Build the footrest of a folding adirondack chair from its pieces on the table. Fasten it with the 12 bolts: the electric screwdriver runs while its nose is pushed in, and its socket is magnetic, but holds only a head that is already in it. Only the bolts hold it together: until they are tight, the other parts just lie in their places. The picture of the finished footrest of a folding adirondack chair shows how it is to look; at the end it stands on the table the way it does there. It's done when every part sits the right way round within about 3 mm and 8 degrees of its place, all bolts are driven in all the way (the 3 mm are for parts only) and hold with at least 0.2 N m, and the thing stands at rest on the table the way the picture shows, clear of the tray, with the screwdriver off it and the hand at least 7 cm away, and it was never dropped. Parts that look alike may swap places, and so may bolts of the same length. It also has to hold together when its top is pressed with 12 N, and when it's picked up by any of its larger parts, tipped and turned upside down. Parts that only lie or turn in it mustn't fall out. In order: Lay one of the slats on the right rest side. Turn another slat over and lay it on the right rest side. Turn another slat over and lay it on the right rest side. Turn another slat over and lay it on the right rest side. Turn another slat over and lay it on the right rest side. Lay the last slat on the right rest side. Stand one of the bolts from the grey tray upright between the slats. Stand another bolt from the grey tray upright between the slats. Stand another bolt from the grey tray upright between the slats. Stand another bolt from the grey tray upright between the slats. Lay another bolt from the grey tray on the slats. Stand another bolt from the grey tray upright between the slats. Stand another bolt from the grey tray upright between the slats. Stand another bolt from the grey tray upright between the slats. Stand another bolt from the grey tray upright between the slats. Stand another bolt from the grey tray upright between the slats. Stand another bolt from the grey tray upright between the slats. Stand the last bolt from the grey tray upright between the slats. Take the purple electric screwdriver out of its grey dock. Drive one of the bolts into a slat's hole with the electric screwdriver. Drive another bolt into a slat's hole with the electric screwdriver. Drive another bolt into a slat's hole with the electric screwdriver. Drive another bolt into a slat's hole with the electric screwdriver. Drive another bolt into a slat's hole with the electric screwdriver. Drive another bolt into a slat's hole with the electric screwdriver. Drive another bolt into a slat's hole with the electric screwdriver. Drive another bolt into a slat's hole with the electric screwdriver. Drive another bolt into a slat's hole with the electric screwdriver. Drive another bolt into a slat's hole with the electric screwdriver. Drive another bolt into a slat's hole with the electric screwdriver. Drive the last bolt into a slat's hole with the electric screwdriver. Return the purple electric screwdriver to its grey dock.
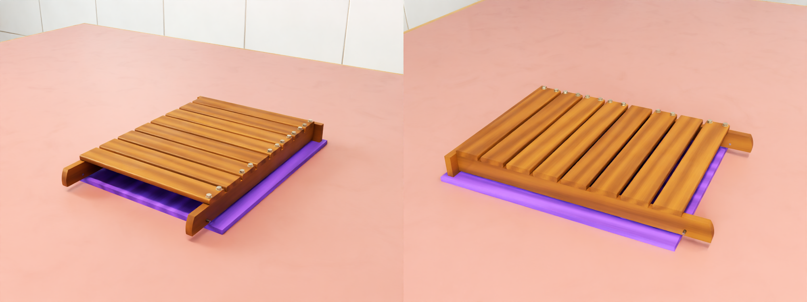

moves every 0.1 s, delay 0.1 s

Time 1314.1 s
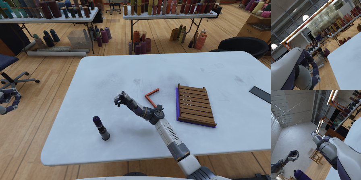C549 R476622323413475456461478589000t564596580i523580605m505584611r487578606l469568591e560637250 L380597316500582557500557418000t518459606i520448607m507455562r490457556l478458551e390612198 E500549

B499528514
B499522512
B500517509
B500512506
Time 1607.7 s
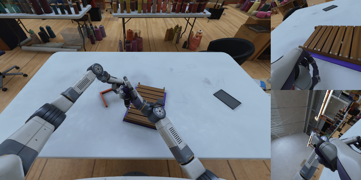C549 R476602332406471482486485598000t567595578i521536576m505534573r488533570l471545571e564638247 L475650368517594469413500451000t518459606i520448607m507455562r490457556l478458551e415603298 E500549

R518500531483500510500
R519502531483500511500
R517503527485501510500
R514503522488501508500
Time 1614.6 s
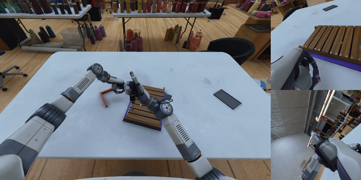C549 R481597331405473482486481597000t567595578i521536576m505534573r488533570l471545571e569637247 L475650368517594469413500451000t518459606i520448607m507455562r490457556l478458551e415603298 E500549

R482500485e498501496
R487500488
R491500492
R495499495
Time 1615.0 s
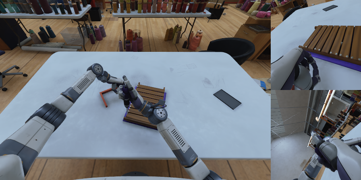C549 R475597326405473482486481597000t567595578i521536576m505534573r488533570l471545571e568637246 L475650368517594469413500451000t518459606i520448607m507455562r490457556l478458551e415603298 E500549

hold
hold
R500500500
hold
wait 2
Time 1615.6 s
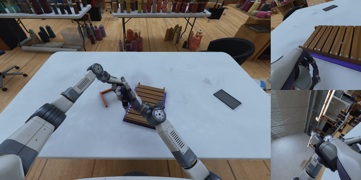C549 R474597325405473482486481597000t567595578i521536576m505534573r488533570l471545571e567637245 L475650368517594469413500451000t518459606i520448607m507455562r490457556l478458551e415603298 E500549

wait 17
R504499503
R510499509500500499500
R517500515
R521501519
R523501521500500499500
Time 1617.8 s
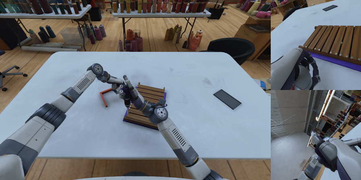C549 R478597329405474482486481597000t567595578i521536576m505534573r488533570l471545571e570637248 L475650368517594469413500451000t518459606i520448607m507455562r490457556l478458551e415603298 E500549

R523500521
R523499521
R524499521500500499500
R521498520
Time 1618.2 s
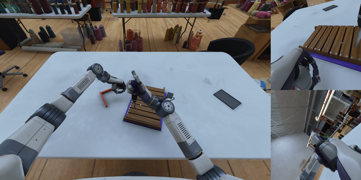C549 R486598336405474482486481597000t567595578i521536576m505534573r488533570l471545571e572636251 L475650368517594469413500451000t518459606i520448607m507455562r490457556l478458551e415603298 E500549

R518499517
R513499512499500499500
R509500508
R505500505500500499500
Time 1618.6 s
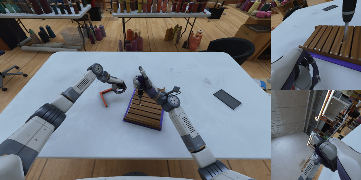C549 R493597343405475482486482597000t567595578i521536576m505534573r488533570l471545571e574634255 L475650368517594469413500451000t518459606i520448607m507455562r490457556l478458551e415603298 E500549

R502500503
R501499502
hold
hold
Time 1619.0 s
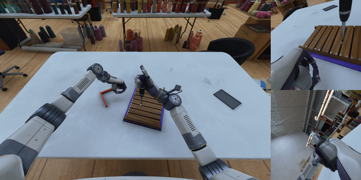C549 R495597344405475482486482597000t567595578i521536576m505534573r488533570l471545571e575634256 L475650368517594469413500451000t518459606i520448607m507455562r490457556l478458551e415603298 E500549

hold
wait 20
R499502499
R498507499
R497510500
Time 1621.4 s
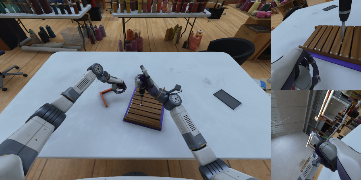C549 R495598344405475482486482597000t567595578i521536576m505534573r488533570l471545571e575634256 L475650368517594469413500451000t518459606i520448607m507455562r490457556l478458551e415603298 E500549

R498510500
R499508500
R500505500
R500504500
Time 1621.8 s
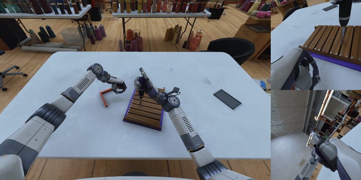C549 R494602344405475482486482597000t567595578i521536576m505534573r488533570l471545571e572635255 L475650368517594469413500451000t518459606i520448607m507455562r490457556l478458551e415603298 E500549

R500505500
R500505500
R500505500
R500505500
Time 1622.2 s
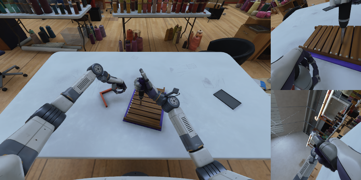C549 R494603345405475482486482597000t567595578i521536576m505534573r488533570l471545571e572635255 L475650368517594469413500451000t518459606i520448607m507455562r490457556l478458551e415603298 E500549

hold
R500502501
R500499501
R500496501
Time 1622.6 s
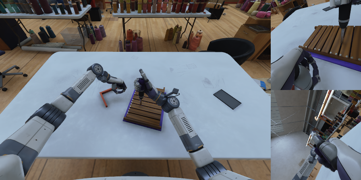C549 R494603345405476481486482597000t567595578i521536576m505534573r488533570l471545571e572635255 L475650368517594469413500451000t518459606i520448607m507455562r490457556l478458551e415603298 E500549

R500494500e506498502
R500488499
R499483498
R494485494
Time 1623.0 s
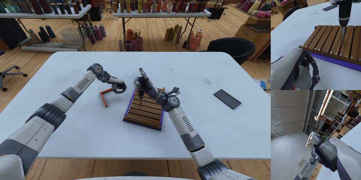C550 R494601344405475482486482597000t567595578i521536576m505534573r488533570l471545571e574634255 L475650368517594469413500451000t518459606i520448607m507455562r490457556l478458551e415603298 E500549

R488492489
R483498484
R481500482
R480500482
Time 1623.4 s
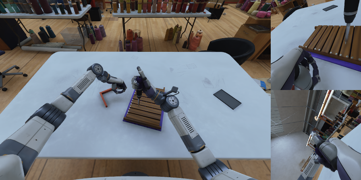C549 R489597340405475482486482597000t567595578i521536576m505534573r488533570l471545571e573635254 L475650368517594469413500451000t518459606i520448607m507455562r490457556l478458551e415603298 E500549

R480500482
R481500482
R481500481
R481500482
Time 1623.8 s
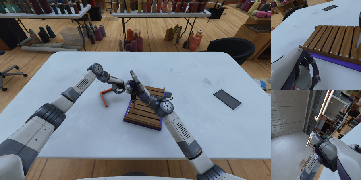C549 R481597333405475482486482597000t567595578i521536576m505534573r488533570l471545571e571636250 L475650368517594469413500451000t518459606i520448607m507455562r490457556l478458551e415603298 E500549

R481500482
R485501485
R489500489
R493500493
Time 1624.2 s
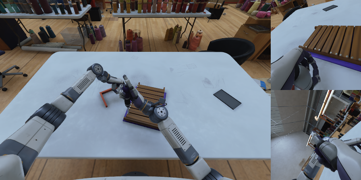C549 R475598327405475482486482597000t567595578i521536576m505534573r488533570l471545571e569637247 L475650368517594469413500451000t518459606i520448607m507455562r490457556l478458551e415603298 E500549

R496500496
R498500498
hold
hold
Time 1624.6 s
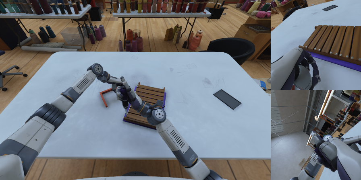C549 R473598325405475482486482597000t567595578i521536576m505534573r488533570l471545571e568637246 L475650368517594469413500451000t518459606i520448607m507455562r490457556l478458551e415603298 E500549

hold
hold
hold
hold
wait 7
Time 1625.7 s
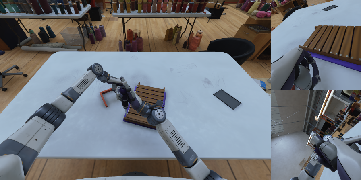C549 R473598325405475482486482597000t567595578i521536576m505534573r488533570l471545571e568637246 L475650368517594469413500451000t518459606i520448607m507455562r490457556l478458551e415603298 E500549

hold
hold
hold
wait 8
R500501500
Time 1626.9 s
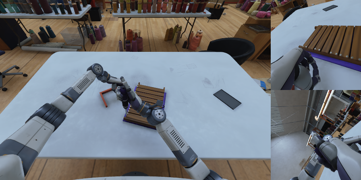C549 R473598325405475482486482597000t567595578i521536576m505534573r488533570l471545571e568637246 L475650368517594469413500451000t518459606i520448607m507455562r490457556l478458551e415603298 E500549

R500502499
R500503499
R500502500
R500502500
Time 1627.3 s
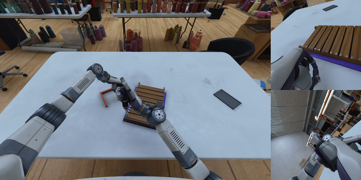C549 R473599325405475482486482597000t567595578i521536576m505534573r488533570l471545571e568637246 L475650368517594469413500451000t518459606i520448607m507455562r490457556l478458551e415603298 E500549

R500502500
R499502499
R499502500
R500503500
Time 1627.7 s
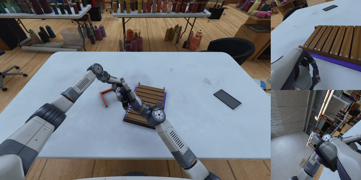C549 R473599325405475482486482597000t567595578i521536576m505534573r488533570l471545571e567638245 L475650368517594469413500451000t518459606i520448607m507455562r490457556l478458551e415603298 E500549

R500503500
R500503500
R500503499
R500504499
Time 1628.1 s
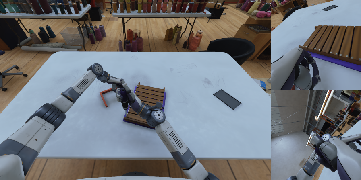C549 R473601325405475482486482597000t567595578i521536576m505534573r488533570l471545571e566638244 L475650368517594469413500451000t518459606i520448607m507455562r490457556l478458551e415603298 E500549

R500503500
R500499500
hold
hold
